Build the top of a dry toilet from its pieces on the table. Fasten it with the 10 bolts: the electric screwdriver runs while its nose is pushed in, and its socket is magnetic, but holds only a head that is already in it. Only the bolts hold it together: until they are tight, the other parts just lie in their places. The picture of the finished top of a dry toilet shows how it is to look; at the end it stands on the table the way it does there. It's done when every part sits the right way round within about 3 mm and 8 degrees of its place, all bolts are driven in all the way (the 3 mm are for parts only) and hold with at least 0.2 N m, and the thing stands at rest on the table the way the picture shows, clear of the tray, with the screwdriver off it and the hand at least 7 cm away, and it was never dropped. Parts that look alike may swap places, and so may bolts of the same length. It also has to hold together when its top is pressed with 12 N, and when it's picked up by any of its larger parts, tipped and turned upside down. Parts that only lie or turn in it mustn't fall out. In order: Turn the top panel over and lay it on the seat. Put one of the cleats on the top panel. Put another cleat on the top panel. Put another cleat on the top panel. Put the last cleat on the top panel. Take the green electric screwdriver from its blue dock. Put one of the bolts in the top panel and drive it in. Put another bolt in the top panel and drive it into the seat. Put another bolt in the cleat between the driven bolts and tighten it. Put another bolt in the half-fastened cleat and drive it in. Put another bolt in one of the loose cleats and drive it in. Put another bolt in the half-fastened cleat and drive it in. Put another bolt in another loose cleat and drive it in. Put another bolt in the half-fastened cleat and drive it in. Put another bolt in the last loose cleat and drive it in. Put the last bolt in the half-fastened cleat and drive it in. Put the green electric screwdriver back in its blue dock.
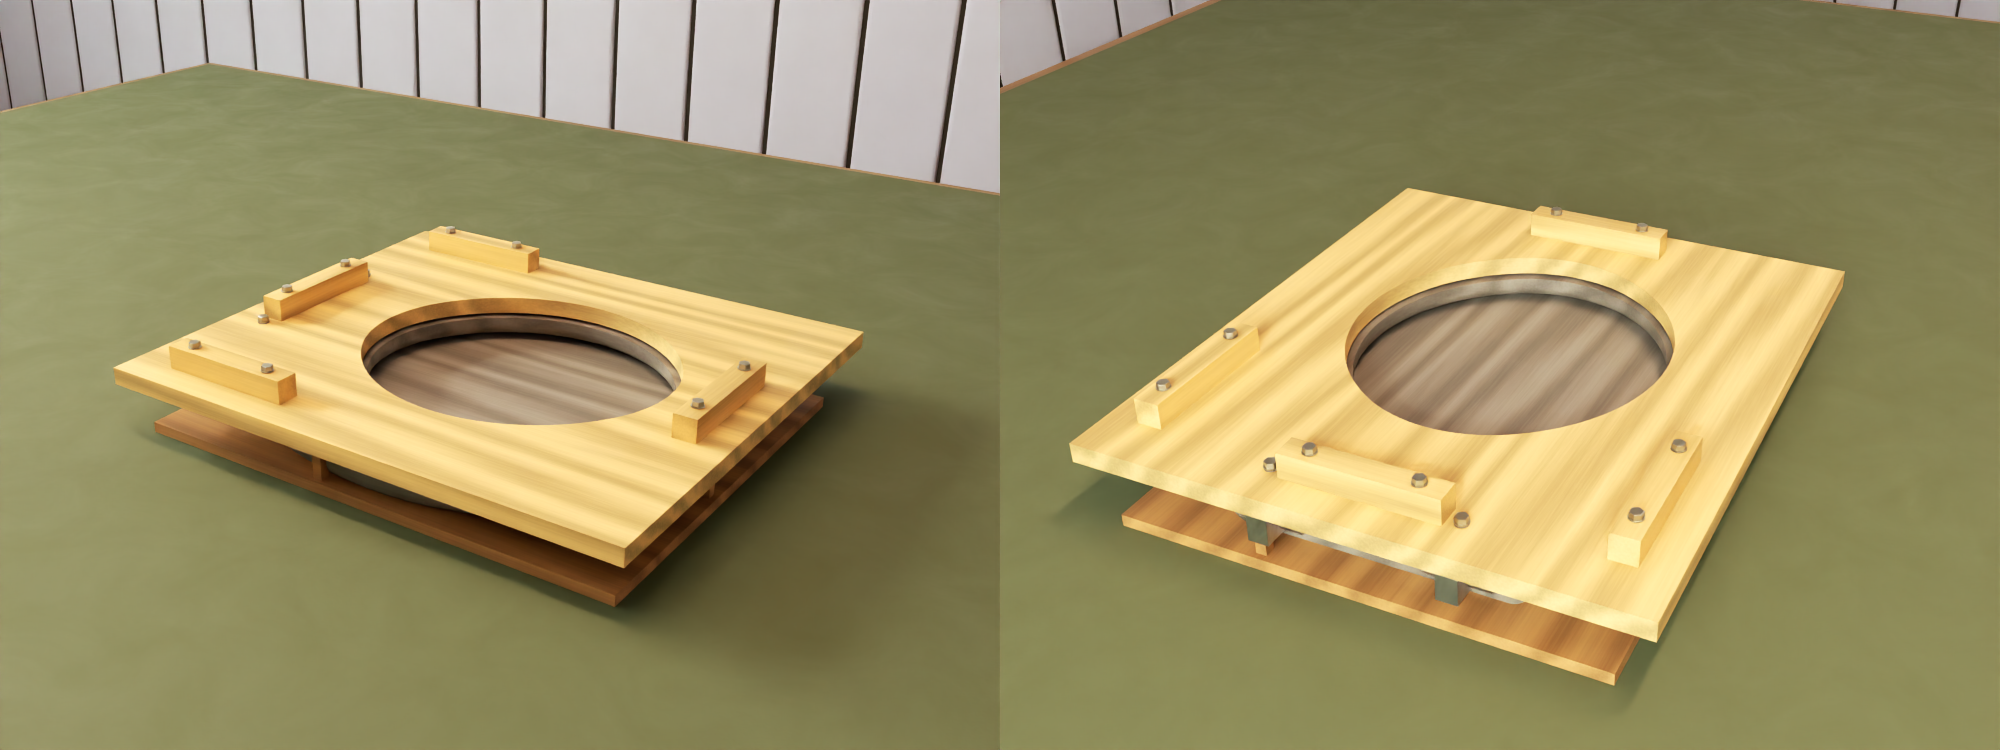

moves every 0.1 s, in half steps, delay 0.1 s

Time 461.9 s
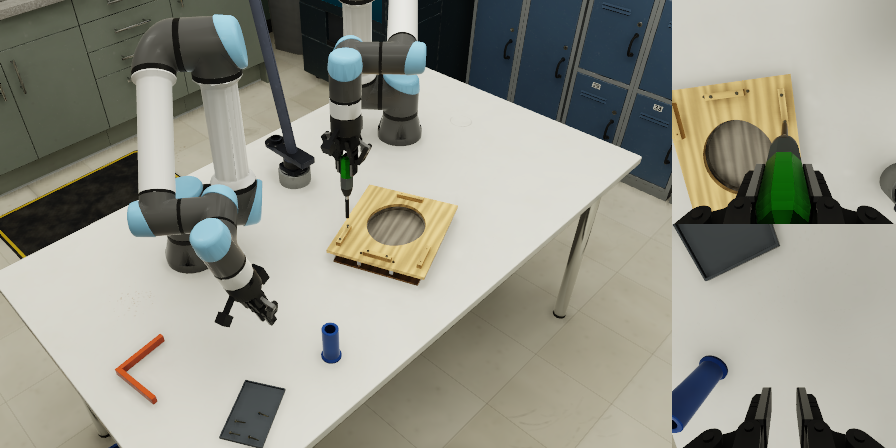C541 R453776491530595513423516562020 L501738581499600498415500553030

R477508449512530482500
R477508449509528482500
R476506448509530482500
R476504451512530482500
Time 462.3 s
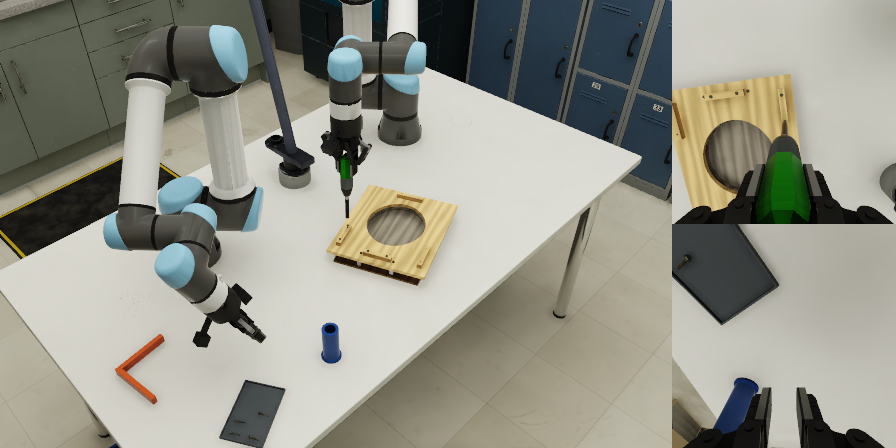C541 R448777480545588513441519579020 L501738581499600498415500553030

R476506448512530482500
R477508446512530482500
R477508446512530482500
R478506447510530481500
